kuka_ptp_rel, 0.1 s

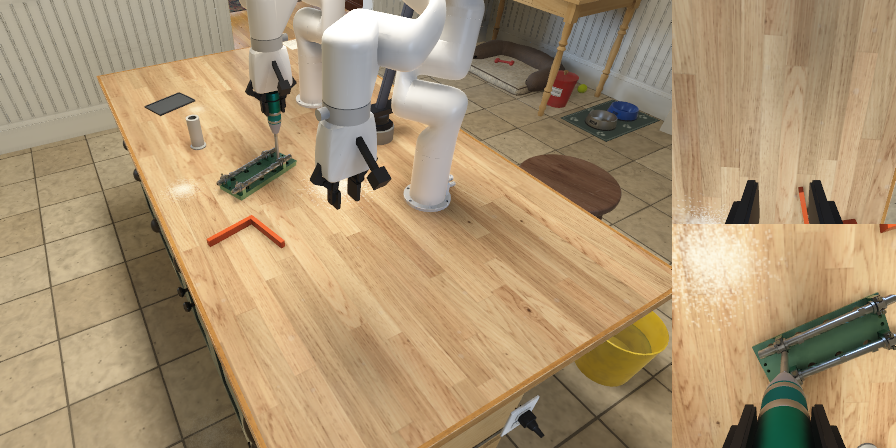R joints 17 -3 32 124 3 59 -40, 351 12 207, -1 1 -100, 100 -4 -1, 37. L joints -33 -15 7 125 2 69 67, 423 501 269, 0 0 -100, 100 7 0, 34. Camera 769 1074 771, -38 -65 -66, -87 50 0

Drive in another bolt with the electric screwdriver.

R: PTP_REL {A1 0.00, A2 0.08, A3 0.00, A4 0.12, A5 -0.04, A6 -0.19, A7 0.03}
R: GRIP(0.0)
